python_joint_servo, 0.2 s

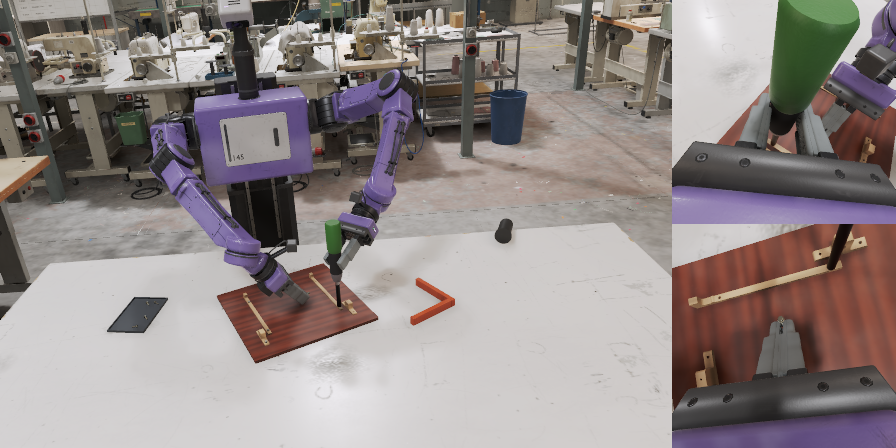R joints 94 1 43 45 11 -64 105, 603 42 786, -11 61 -79, 98 18 0, 2. L joints 120 34 30 92 65 -19 56, 652 127 900, 56 -67 -49, -77 -64 0, 31. Torso joints 679. Base. Camera 1825 -63 1562, -89 15 -43, 20 98 -7
right.servo_j([1.632, 0.015, 0.752, 0.792, 0.198, -1.118, 1.841])
right.gripper.move(0.002)
left.servo_j([2.100, 0.595, 0.524, 1.610, 1.132, -0.325, 0.971])
left.gripper.move(0.031)
torso.move(0.679)
base.move(0.000, 0.000, 0.000)

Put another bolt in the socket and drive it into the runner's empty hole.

right.servo_j([1.619, 0.007, 0.750, 0.769, 0.197, -1.127, 1.843])
right.gripper.move(0.000)
left.servo_j([2.091, 0.585, 0.518, 1.599, 1.131, -0.335, 0.984])
left.gripper.move(0.000)
